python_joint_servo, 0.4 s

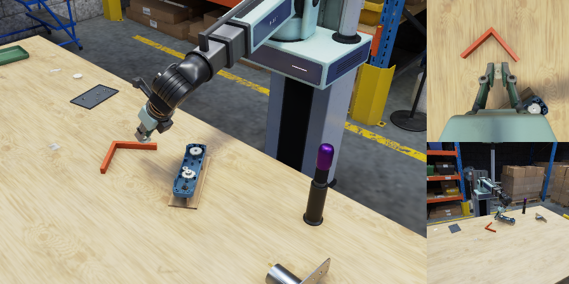R joints -9 82 54 55 -35 -88 -78, 607 -46 101, 0 -58 -82, -100 1 -1, 15. Torso joints 640. Base. Camera 1170 742 753, -59 -56 -58, -69 73 0
arm.servo_j([-0.150, 1.426, 0.054, 0.055, -0.608, -1.542, -1.356])
arm.gripper.move(0.015)
torso.move(0.640)
base.move(0.000, 0.000, 0.000)

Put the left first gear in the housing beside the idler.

arm.servo_j([-0.352, 1.410, 0.048, 0.049, -0.570, -1.635, -1.193])
arm.gripper.move(0.009)
